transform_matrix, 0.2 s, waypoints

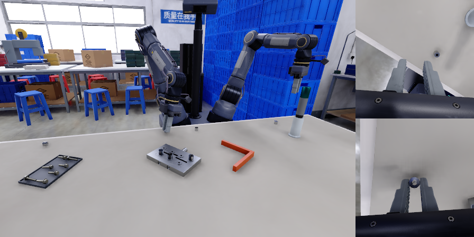R 328 -256 26, 9 -22 -97, 93 38 0, 15. L 332 400 173, 1 0 -100, 50 -86 1, 25. Base. Camera 1078 -380 369, -91 21 -36, 23 97 0
right matrix: -0.365 0.927 0.087 0.328 0.901 0.376 -0.215 -0.256 -0.232 0.000 -0.973 0.026; gripper: 0.015
left matrix: 0.863 0.504 0.008 0.332 0.504 -0.863 -0.003 0.400 0.005 0.007 -1.000 0.173; gripper: 0.025
base: 0.000 0.000 0.000

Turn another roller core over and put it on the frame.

right matrix: -0.281 0.946 0.164 0.327 0.816 0.325 -0.479 -0.255 -0.506 -0.001 -0.863 0.027; gripper: 0.009
left matrix: 0.863 0.504 0.009 0.332 0.504 -0.863 -0.003 0.400 0.006 0.007 -1.000 0.173
